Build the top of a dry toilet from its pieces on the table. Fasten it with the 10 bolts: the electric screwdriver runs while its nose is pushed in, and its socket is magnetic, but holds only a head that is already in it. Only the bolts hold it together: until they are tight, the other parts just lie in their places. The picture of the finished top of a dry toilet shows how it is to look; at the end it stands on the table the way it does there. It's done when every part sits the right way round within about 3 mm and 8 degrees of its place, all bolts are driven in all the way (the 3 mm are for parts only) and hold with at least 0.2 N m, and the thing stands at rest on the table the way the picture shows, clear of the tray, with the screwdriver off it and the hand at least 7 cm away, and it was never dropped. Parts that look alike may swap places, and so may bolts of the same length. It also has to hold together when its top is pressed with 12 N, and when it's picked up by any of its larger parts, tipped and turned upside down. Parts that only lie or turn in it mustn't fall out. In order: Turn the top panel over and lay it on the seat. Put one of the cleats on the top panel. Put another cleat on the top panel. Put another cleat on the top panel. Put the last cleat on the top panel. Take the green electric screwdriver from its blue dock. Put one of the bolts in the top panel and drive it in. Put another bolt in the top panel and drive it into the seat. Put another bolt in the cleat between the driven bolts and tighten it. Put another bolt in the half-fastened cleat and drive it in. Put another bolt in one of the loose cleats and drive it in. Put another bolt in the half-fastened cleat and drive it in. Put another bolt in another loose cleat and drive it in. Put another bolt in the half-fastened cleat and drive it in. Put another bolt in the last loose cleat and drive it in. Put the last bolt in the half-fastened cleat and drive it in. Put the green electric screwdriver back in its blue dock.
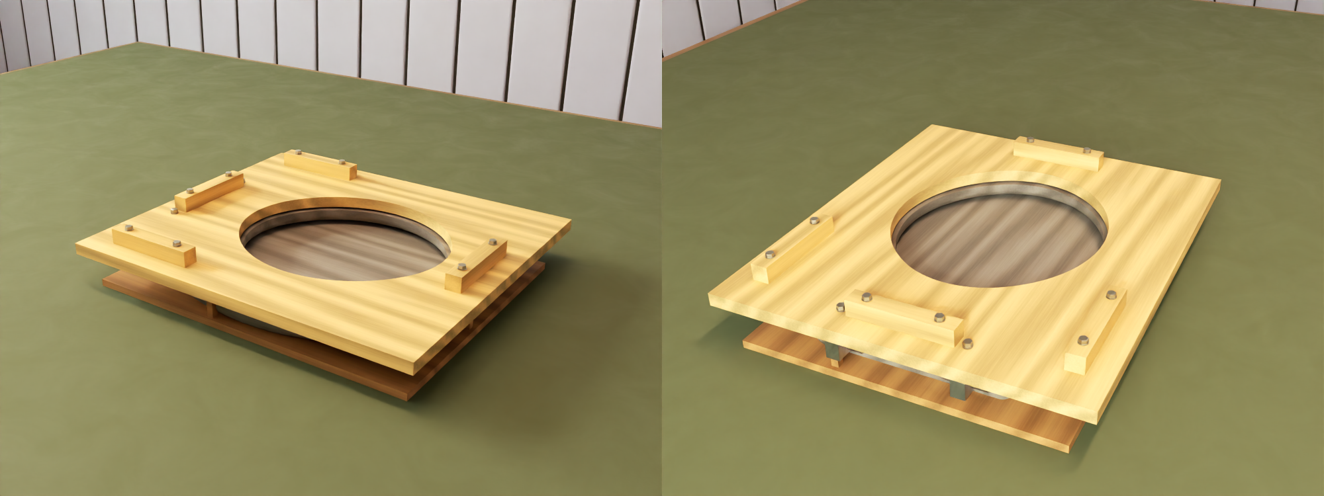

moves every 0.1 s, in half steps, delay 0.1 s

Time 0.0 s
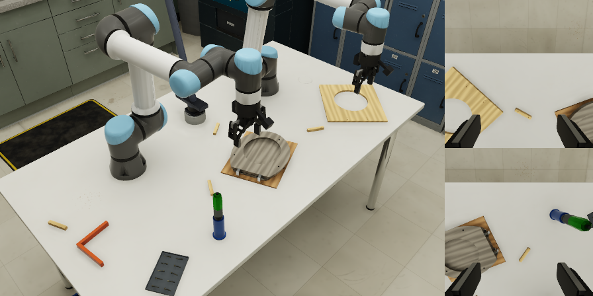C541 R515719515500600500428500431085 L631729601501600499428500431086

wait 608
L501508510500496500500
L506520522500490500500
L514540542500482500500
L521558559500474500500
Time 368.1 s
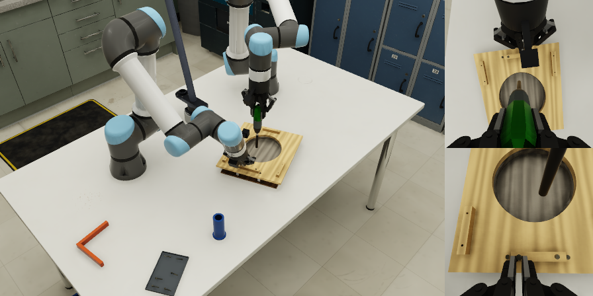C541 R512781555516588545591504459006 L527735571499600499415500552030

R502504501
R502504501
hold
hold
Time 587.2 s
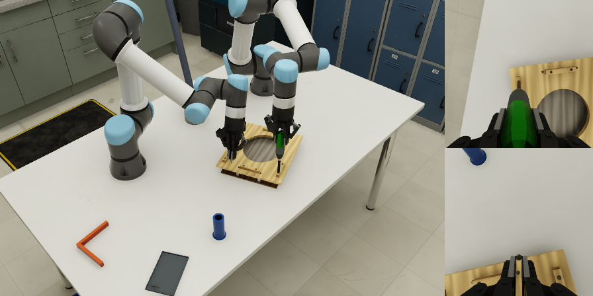C541 R504770559487593465418510557006 L547748548500600497415501552030

R542492577496476525500
R537496570497478523500 L501508503
R527498551499484520500
R514500521 L499510502
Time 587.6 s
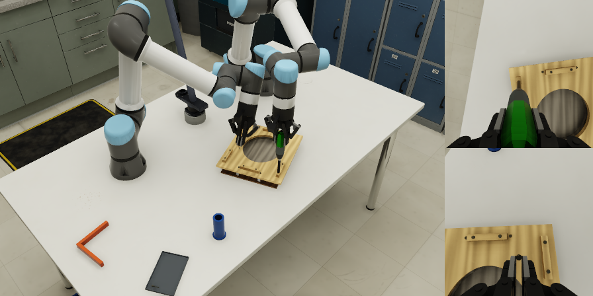C541 R511769574478588459410497543006 L547748548500600497415501552030

hold
hold
hold
R500500500
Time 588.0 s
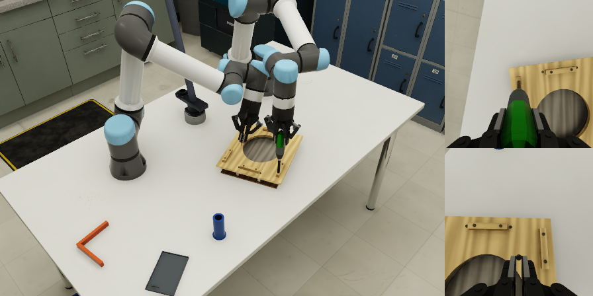C541 R513769577475587458409493540006 L547748548500600497415501552030

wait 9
L499508502
L501500503
L503488504
L508476507
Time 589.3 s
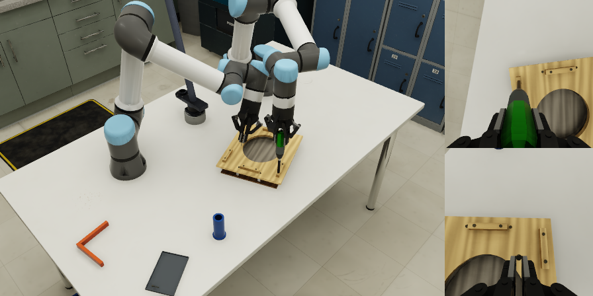C541 R513769577475587458409494540006 L547747548499600497415501552030

L513464514
L531462535
L553472562
R508500507 L563480577
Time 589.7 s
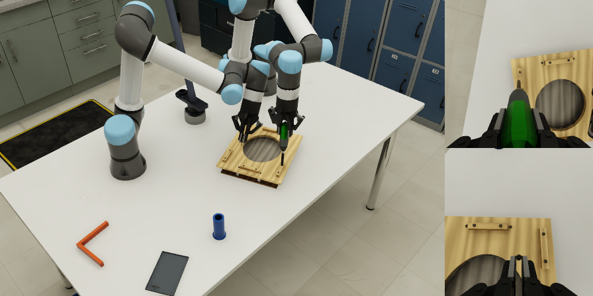C541 R513769577475587458409494540006 L554741556500600497415501553030

R520500518 L563482582
R537502536 L566480581
R557502551 L567476582
R570502565 L566478581
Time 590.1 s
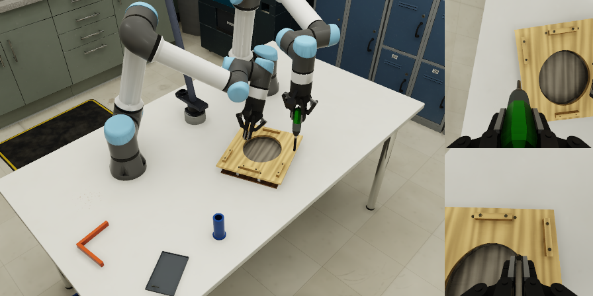C541 R521769584475587458409494540006 L568737574500600497415501553030

R575502572 L566480581
R574502574 L566486579
R573504576 L569488578
R572502573 L567492582
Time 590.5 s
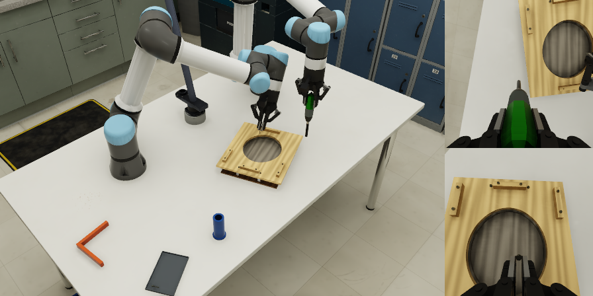C541 R537769600475587458409494540006 L582734591500600497415501553030

R571500566 L565494583
R569504558 L563496582
R561514551 L562498579
R543528534 L563502577
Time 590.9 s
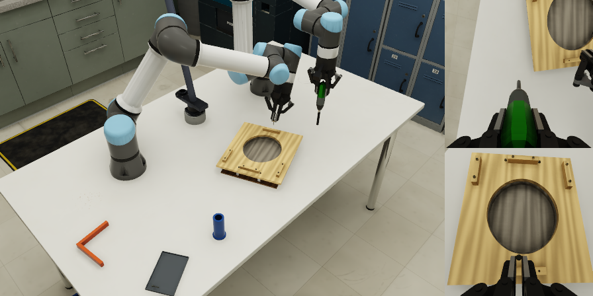C541 R551770613475587458409493540006 L596734609500600497415501553030

R522542519 L563504577
R508544507 L564502580
R502536501 L565500578
R501520498 L561502572
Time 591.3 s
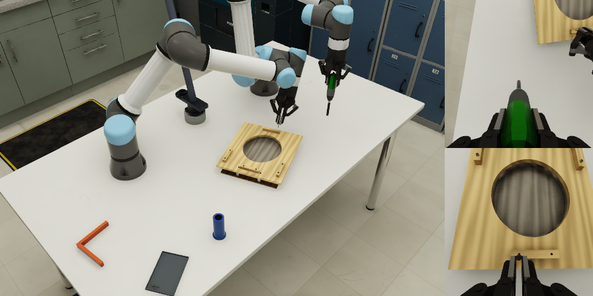C541 R554779616475587458409493540006 L609735626500600497415501553030

R501508498 L561504565
R500500500 L541502542
L517500516
hold
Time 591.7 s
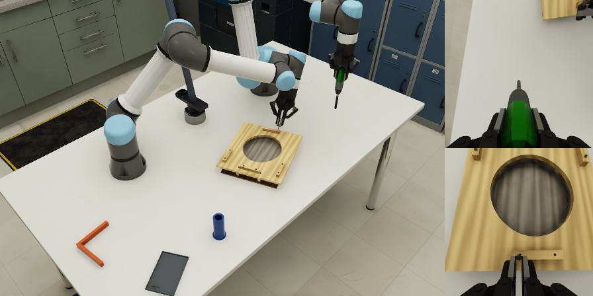C541 R554780616475587458409494540006 L618736636500600498415501553030

L500498500502500501500
hold
hold
hold
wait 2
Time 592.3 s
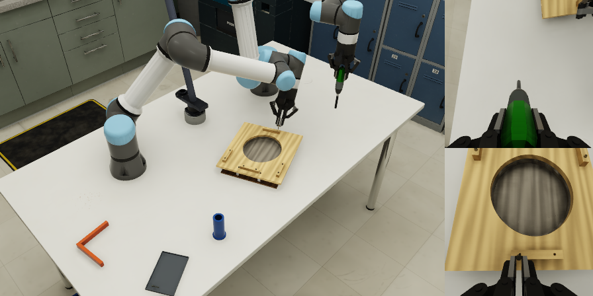C541 R554780616475587458409494540006 L618736636500600498415501553030

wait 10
R498502499
R496502498
R495502497
R494502499
R496506498
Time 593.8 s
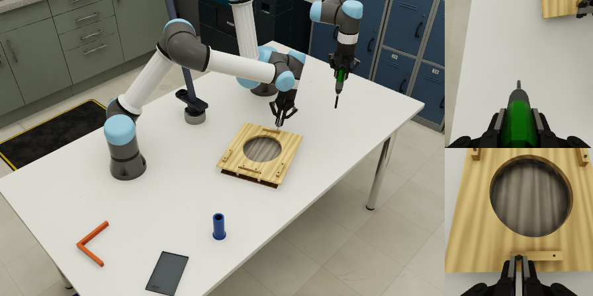C541 R554780615475587458409494540006 L618736636500600498415501553030

R500506500
R500506500
R500506500
hold
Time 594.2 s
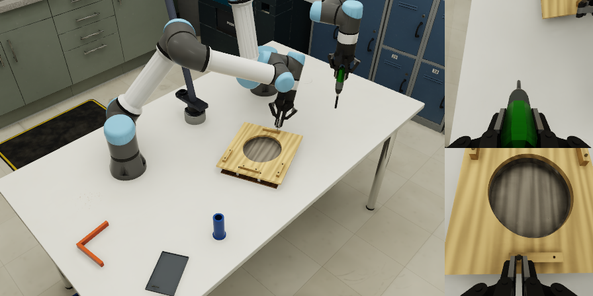C541 R553781615475587458409494540006 L618735636500600498415501553030

hold
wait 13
R498504499
R498502499
R498500499
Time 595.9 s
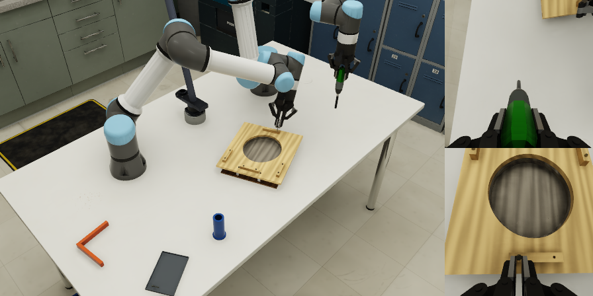C541 R553781615476587458409494540006 L618735636500600498415501553030

hold
R500502500
R502504501
R504506502
hold
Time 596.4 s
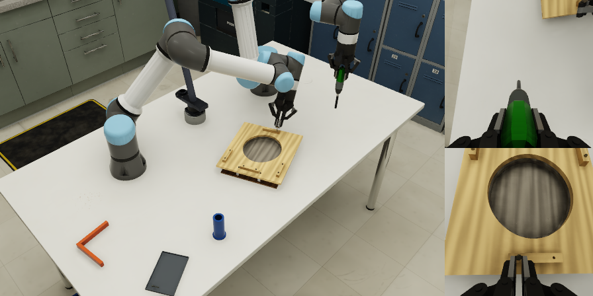C541 R553781615475587458409494540006 L618735636500600498415501553030

R500506500
hold
hold
hold
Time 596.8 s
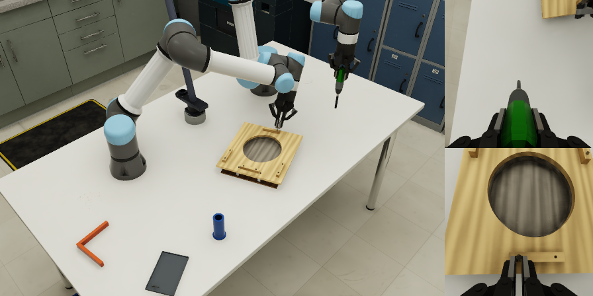C541 R553782615475587458409494540006 L618736636500600498415501553030

R500502500
R500504500
R500508500
R500508500
R498508499
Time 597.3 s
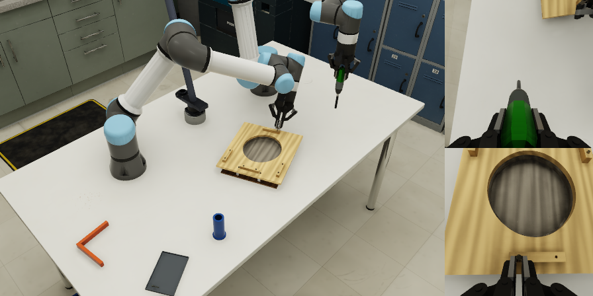C541 R553783615475587458409494540006 L618736636500600498415501553030

R497504501
R497502501
hold
R498502499500500500514
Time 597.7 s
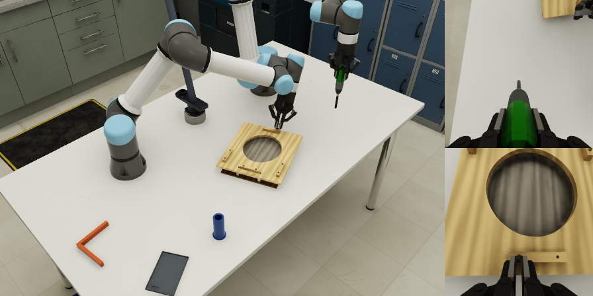C541 R553784615476588458409494540006 L618735636500600498415501553030

R498502499500500500505
hold
hold
hold
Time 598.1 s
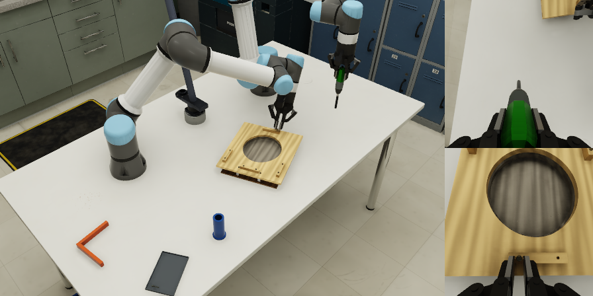C541 R553784615476588458409494540011 L618735636500600498415501553030

R500500500
hold
hold
hold
